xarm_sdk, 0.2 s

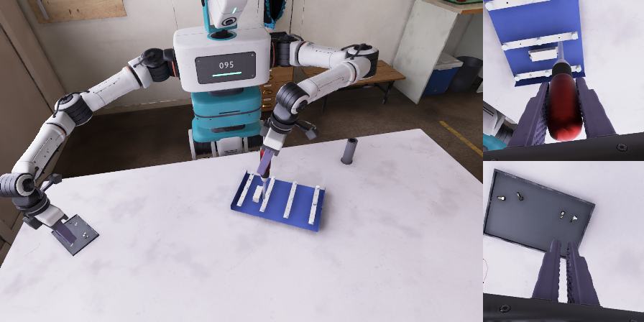R 473 -579 51, -2 5 -100, 59 81 3, 9. L 440 64 213, -14 -23 -96, 87 -49 -1, 35. Base. Camera 1037 -87 801, -73 10 -68, 17 98 -4
right.set_servo_cartesian([473.2, -579.4, 50.9, 178.5, -2.4, 143.7])
right.set_gripper_position(60)
left.set_servo_cartesian([439.6, 63.5, 213.2, -179.6, 15.7, 60.9])
left.set_gripper_position(229)
base.move(0.0, 0.0, 0.0)

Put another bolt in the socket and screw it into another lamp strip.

right.set_servo_cartesian([472.3, -593.7, 41.0, 180.1, -0.3, 145.2])
right.set_gripper_position(67)
left.set_servo_cartesian([439.5, 63.5, 214.3, -179.6, 15.7, 60.9])
left.set_gripper_position(163)
